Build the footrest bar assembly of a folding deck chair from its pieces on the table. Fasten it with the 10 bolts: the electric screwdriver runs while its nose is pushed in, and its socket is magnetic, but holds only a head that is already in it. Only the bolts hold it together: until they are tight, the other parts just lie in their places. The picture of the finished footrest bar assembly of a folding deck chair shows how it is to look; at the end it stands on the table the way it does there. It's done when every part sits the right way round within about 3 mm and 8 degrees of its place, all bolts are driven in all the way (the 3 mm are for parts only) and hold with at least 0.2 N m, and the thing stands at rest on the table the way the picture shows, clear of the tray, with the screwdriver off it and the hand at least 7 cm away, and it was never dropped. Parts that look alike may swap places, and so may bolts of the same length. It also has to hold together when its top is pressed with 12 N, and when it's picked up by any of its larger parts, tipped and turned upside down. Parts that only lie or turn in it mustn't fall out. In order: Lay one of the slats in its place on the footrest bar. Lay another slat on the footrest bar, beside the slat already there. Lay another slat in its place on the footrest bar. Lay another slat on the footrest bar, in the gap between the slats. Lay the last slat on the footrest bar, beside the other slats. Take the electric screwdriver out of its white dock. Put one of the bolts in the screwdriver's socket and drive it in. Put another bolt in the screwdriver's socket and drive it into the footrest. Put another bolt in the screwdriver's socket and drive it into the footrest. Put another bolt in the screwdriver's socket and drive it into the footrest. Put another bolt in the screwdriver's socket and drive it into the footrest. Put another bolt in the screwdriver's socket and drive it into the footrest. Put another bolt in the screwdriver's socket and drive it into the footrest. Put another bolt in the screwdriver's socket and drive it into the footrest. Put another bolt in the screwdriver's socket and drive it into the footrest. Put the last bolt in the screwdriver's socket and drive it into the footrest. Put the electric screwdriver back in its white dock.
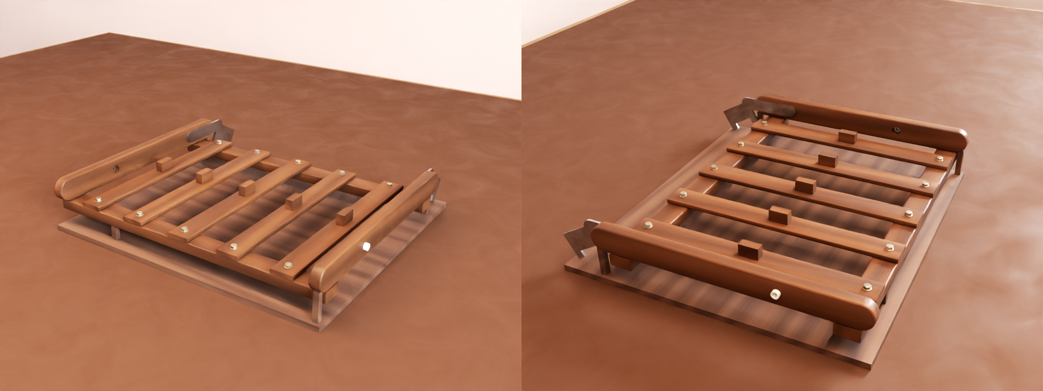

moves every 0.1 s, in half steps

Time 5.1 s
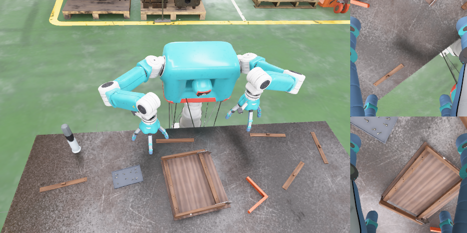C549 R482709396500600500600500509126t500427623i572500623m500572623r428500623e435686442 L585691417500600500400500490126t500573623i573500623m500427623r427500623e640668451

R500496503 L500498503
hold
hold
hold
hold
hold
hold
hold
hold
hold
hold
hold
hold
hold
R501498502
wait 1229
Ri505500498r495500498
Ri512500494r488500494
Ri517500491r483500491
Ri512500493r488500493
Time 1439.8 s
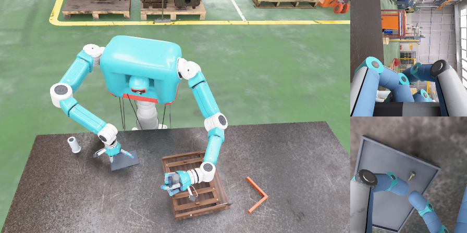C549 R432772408500600500505500600006t500491611i594500610m500510611r404500608e374697447 L496731350407499464526430434000t500499613i505500576m500490575r492500575e564732439

Lt503500500i515497441m504488443r487495442
Lt503499500i516497442m504488443r487495442
Lt503499500i515497441m504488443r487495442
Lt503499500i516497442m504488443r487495442
Lt503499499i515497441m504488443r487495442
Lt503499499i516497442m504488443r487495442
Lt503499499i515497441m504488443r487495442
Lt503500500i516497442m504488443r487495442
Lt503500500i515497441m504488443r487495442
Lt503500500i516497442m504488443r487495442
Lt503499500i515497441m504488443r487495442
Lt503499500i516497442m504488443r487495442
Lt503499500i515497441m504488443r487495442
Lt503499499i516497442m504488443r487495442
Lt503499499i515497441m504488443r487495442
Lt503499499i516497442m504488443r487495442
L501500502t503500500i515497441m504488443r487495442
L500502503t503500500i516497442m504488443r487495442
L500506503t503500500i515497441m504488443r487495442
Lt503499500i516497442m504488443r487495442
L501506502t503499500i515497441m504488443r487495442
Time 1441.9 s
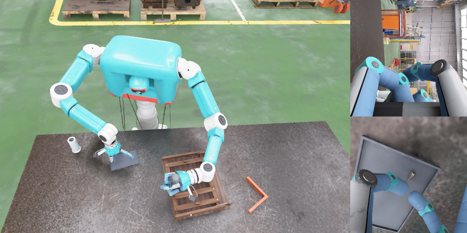C549 R432772409500600499505501600006t500491611i594500610m500510611r404500608e374697447 L496732350407500464526429434000t500500613i505500576m500490575r492500575e564732439

Lt503499500i516497442m504488443r487495442
Lt503499499i515497441m504488443r487495442
Lt503499499i516497442m504488443r487495442
L501506502t503499499i515497441m504488443r487495442
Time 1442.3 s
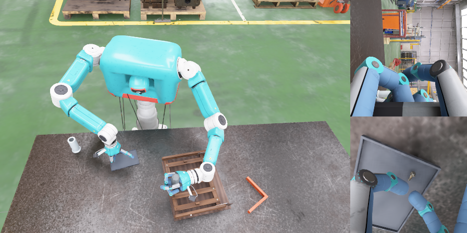C549 R432772409500600499505500600006t500491611i594500610m500510611r404500608e374697447 L496732350407500464525429434000t500499613i505500576m500490575r492500575e564732439

Lt503500500i516497442m504488443r487495442
Lt503500500i515497441m504488443r487495442
Lt503500500i516497442m504488443r487495442
Lt503499500i515497441m504488443r487495442
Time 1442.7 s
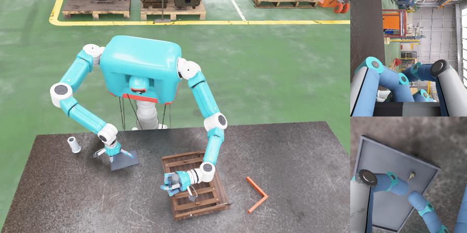C549 R432772409500600500505500600006t500491611i594500610m500510611r404500608e374697447 L496732350407500464525429434000t500500613i505500576m500490575r492500575e564732439

Lt503499500i516497442m504488443r487495442
Lt503499500i515497441m504488443r487495442
Lt503499499i516497442m504488443r487495442
L501506502t503499499i515497441m504488443r487495442
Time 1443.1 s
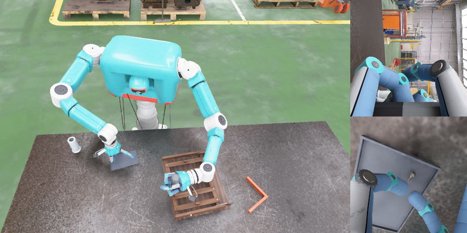C549 R432772409500600499505500600006t500491611i594500610m500510611r404500608e374697447 L496732350407500464525429434000t500500614i505500576m500490575r492500575e564732439

Lt503499499i516497442m504488443r487495442
Lt503500500i515497441m504488443r487495442
Lt503500500i516497442m504488443r487495442
Lt503500500i515497441m504488443r487495442
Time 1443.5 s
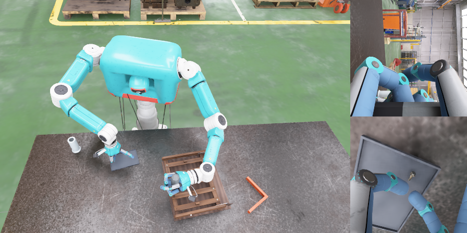C549 R432772409500600499505501600006t500491611i594500610m500510611r404500608e374697447 L496732350407500464525429434000t500500613i505500576m500490575r492500575e564732439

L504504502t503499500i516497442m504488443r487495442
Lt503499500i515497441m504488443r487495442
Lt503499500i516497442m504488443r487495442
L501506502t503499499i515497441m504488443r487495442
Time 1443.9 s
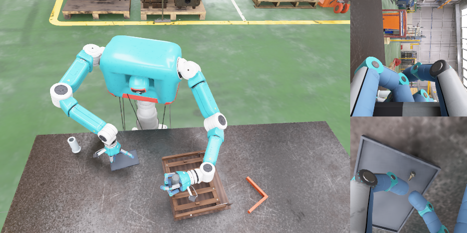C549 R432772409500600499505501600006t500491611i594500610m500510611r404500608e374697447 L496732350407500464525429434000t500500614i505500576m500490575r492500575e564732439

Lt503499499i516497442m504488443r487495442
Lt503499499i515497441m504488443r487495442
Lt503500500i516497442m504488443r487495442
Lt503500500i515497441m504488443r487495442
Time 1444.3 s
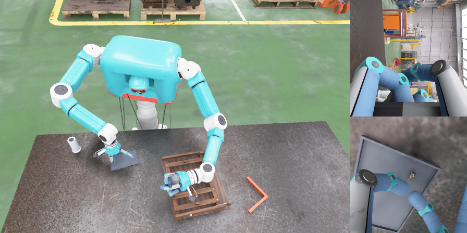C549 R432772409500600499505501600006t500491611i594500610m500510611r404500608e374697447 L496733350407500464525429434000t500499613i505500576m500490575r492500575e564732439

Lt503500500i516497442m504488443r487495442
L503506500t503500500i515497441m504488443r487495442
Lt503499500i516497442m504488443r487495442
Lt503499500i515497441m504488443r487495442
